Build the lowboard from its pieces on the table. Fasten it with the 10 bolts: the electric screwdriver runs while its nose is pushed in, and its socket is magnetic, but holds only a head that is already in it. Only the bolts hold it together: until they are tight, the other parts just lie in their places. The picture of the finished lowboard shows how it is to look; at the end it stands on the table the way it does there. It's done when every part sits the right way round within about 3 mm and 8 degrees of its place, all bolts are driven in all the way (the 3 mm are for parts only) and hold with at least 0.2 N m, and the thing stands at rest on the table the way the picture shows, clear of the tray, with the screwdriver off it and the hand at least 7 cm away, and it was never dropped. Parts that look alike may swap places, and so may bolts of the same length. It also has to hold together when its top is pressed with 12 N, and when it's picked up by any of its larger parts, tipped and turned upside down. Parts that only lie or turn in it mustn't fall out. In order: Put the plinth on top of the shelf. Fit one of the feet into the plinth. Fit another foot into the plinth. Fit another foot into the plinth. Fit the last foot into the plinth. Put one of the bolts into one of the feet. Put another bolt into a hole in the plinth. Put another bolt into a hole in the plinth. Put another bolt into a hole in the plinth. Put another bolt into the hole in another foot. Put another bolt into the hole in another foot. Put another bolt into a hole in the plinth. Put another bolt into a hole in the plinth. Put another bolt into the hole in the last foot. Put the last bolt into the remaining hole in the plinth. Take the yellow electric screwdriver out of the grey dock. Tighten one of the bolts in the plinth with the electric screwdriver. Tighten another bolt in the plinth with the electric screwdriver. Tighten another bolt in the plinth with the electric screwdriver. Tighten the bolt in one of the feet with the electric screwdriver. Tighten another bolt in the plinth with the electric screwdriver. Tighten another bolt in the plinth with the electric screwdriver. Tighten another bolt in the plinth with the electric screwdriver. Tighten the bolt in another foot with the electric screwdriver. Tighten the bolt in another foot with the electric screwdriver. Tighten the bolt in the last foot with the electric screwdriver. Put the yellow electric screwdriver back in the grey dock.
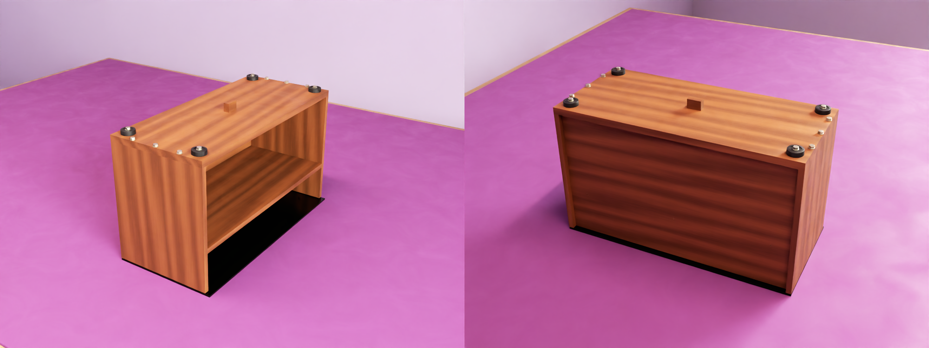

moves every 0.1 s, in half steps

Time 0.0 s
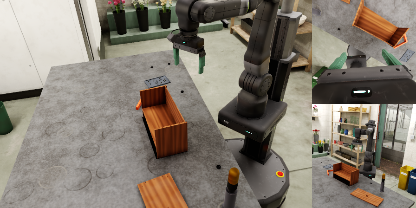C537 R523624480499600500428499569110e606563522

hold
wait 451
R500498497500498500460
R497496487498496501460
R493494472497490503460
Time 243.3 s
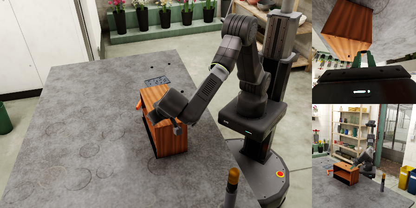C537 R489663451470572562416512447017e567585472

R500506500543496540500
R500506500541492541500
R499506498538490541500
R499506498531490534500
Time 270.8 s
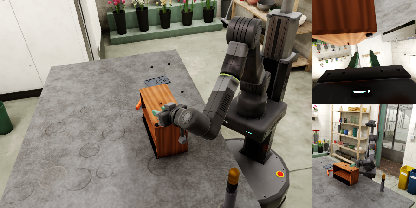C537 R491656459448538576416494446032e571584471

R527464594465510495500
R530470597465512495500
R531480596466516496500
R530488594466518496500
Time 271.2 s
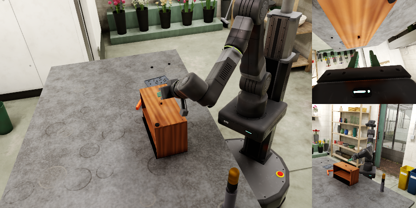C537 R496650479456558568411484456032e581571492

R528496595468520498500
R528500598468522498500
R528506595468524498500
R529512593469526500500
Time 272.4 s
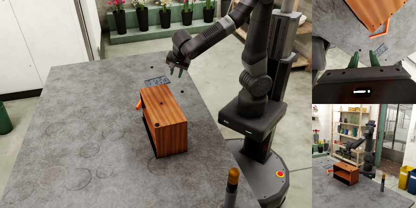C537 R513664539487593534410475536032e599563522

R526556579478544502500
R523558576478544502500
R521562573481544502500
R520568569481544502500
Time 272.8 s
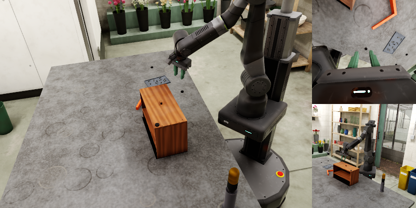C537 R517677556494598521428482566032e591564524

R520574566481544502500
R520578563483544501500
R521580558483542501500
R519580549484540500500
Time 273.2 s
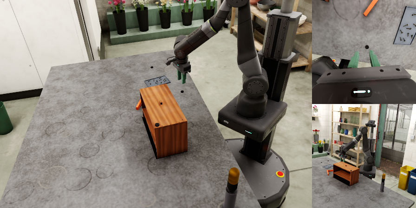C537 R521692568498600510450491586032e577568532

R516574536487534500500
R510566522490526500500
R506552513496516501500
R501536504
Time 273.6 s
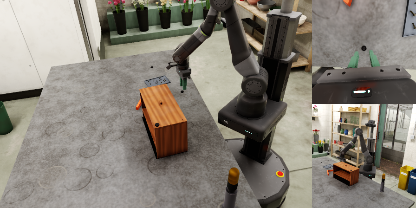C537 R524708576499600500471499596032e565573541

R502520499
R500508497500500500500
hold
hold
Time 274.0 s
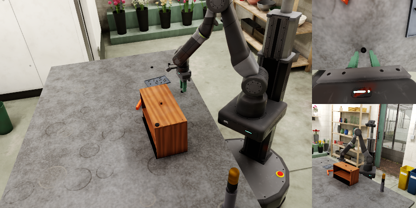C537 R524711576499600500472499596032e562575542

hold
R502498499
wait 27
R499504498
R496510495
R497516497
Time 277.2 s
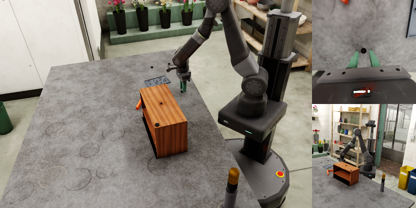C537 R523712575499600500472499596032e561575542

R499516498
R500512500
R500508500
R502504499
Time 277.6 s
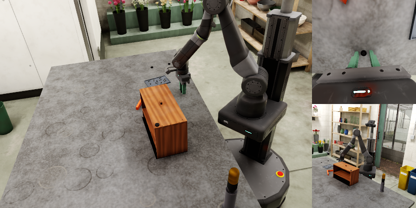C537 R523715575499600500472499596032e559577543

R502502499500500500468
hold
hold
hold
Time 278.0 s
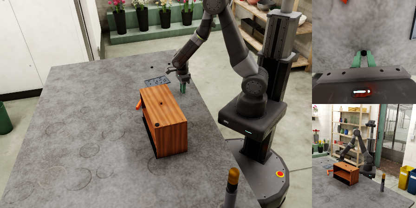C537 R523715575499600500472500596018e559577543

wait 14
R500500500
R500494500
R502486499
R503480497
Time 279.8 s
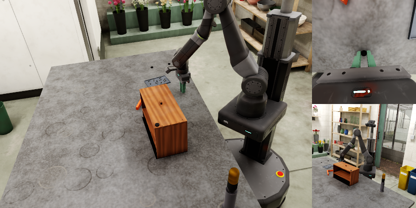C537 R523713575499600500472499596018e560576543

R503480497500498500500
R501480494502494499500
R501474486504488499500
R500460474507480497500
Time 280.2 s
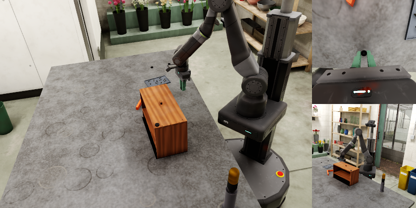C537 R523708573500600502466498594018e564574540

R500444462512472493500
R501428450516464492500
R501420440519456492500
R497420433521452491500
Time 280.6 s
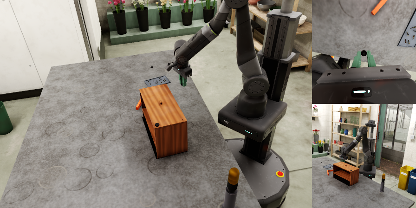C537 R523693562503599516440489580018e576568529

R493426428522450490500
R494432423524450488500
R497438420527450489500
R498446419528450490500
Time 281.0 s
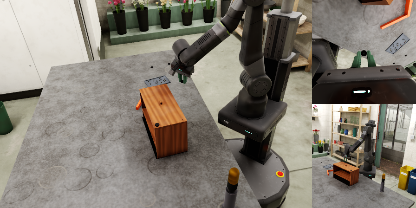C537 R521678545501593536415482549018e589565521

R498454419529450492500
R497456417531452493500
R496458413531452493500
R494462410533452494500
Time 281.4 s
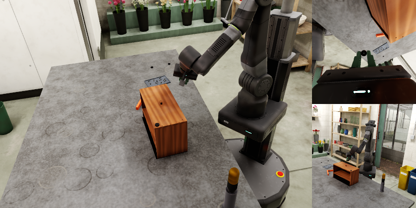C537 R521669527489583555403480512018e595564517

R490464408536454497500
R484466407537456498500
R480468405540458498500
R480470403542462502500
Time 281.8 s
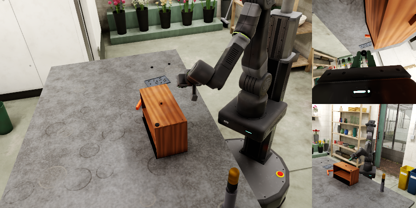C537 R517661507470565570405483475018e592565509

R481474400542464504500
R485480402542466507500
R487488402542468510500
R491496399541470513500
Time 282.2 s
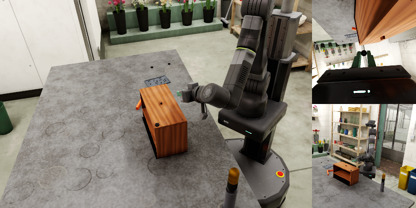C537 R515658485449539576415489448018e587570492

R492502395543474514500
R492508395542476517500
R492516404538478518500
R492522424531482516500
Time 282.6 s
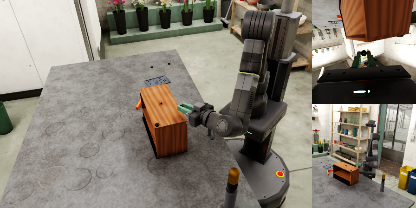C537 R513660464433509573426497433018e582581470

R494526448523488512500
R497526474512494506500
R499522493
hold
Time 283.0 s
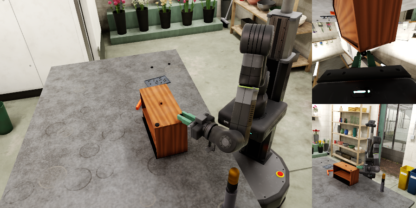C537 R512665458430501571429500430018e579589460

R501502504500500500500
hold
hold
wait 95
R500500500
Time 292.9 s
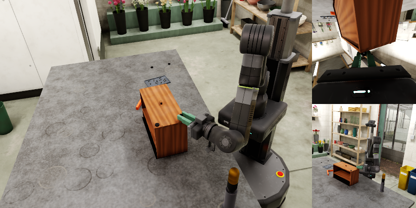C537 R512665458430501571429500430018e579589459

R500502500
R498504501
R500504503
R501504502
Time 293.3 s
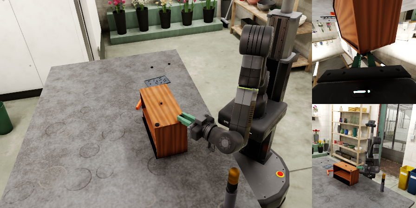C537 R512666458430501571429500430018e578590459

R501504502
R501502502500500500514
R500500503500500500507
hold
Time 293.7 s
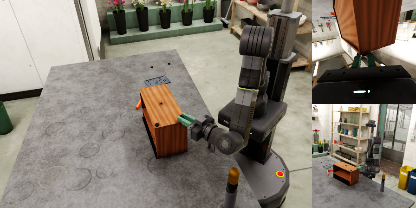C537 R512667458430500571429500430028e578590458

hold
R501498502497500497500
R501498502491500492500
R501496502484500487500
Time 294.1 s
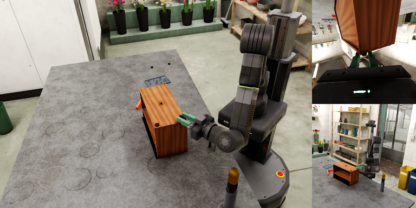C537 R512667458430506571429500430025e579589460

R501496504478500479500
R501498504474500475500
R500498503471500474500
R498498501471500474500
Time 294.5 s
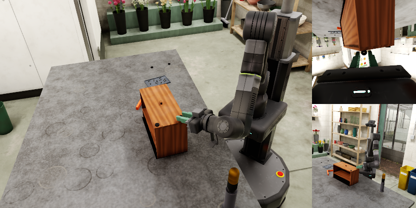C537 R512666458433531567429499430025e583581469

R498498501473500473500
R501498502473500473500
R501500502471500474500
R500500503471500474500
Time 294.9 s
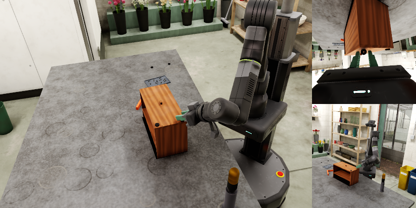C537 R512666458442556558429499430025e586575479

R498502504473500473500
R500502503473500473500
R501502502471500474500
R501500502471500474500
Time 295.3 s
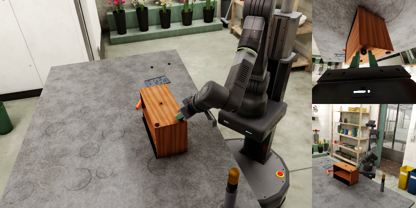C537 R512667459455577545429499430025e587571488

R500500503473500473500
R500500503473500473500
R500500503473500473500
R501500502471500474500
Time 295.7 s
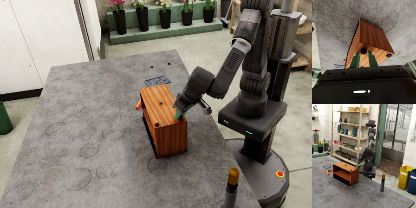C537 R511667459472592528429499430025e587569495

R501500502471500474500
R501500502473500473500
R500500500473500473500
R500502500473500473500
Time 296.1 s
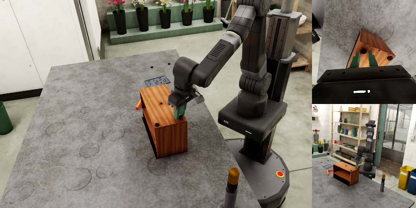C537 R511667459490599509428499430025e585568500

R503500500473500473500
R503500500473500473500
R501498502473500473500
R501498502475500476500
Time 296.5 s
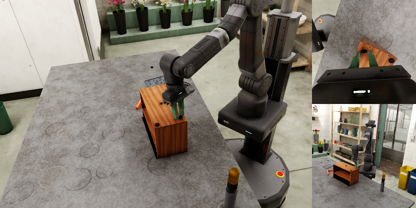C537 R511668459510599489428499430025e581569502

R501496502481500482500
R503498500487500487500
hold
hold
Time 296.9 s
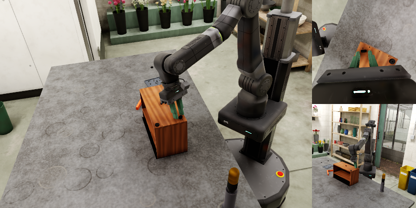C537 R511667459517597481428499430025e577569503

hold
hold
R501498502
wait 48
R503502500
R503504500
R503504500
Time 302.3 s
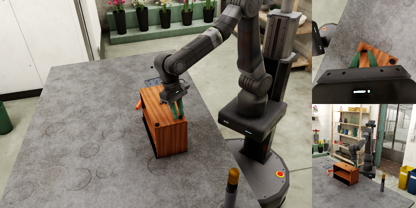C537 R511668459517597482428499430025e577569503

R502504499
hold
hold
R503498500500500500475
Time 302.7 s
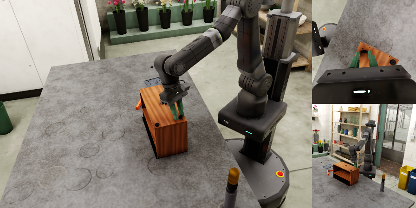C537 R511669459517597482428500430025e577570502

hold
hold
R501498502
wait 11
R501496502
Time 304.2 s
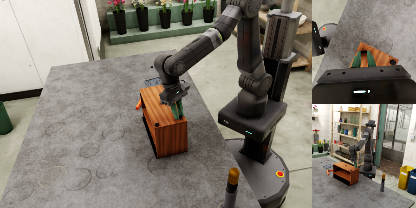C537 R512669459517597482428500430018e577570503

R501492502
R501490502
R501492502
R501492502504500502500
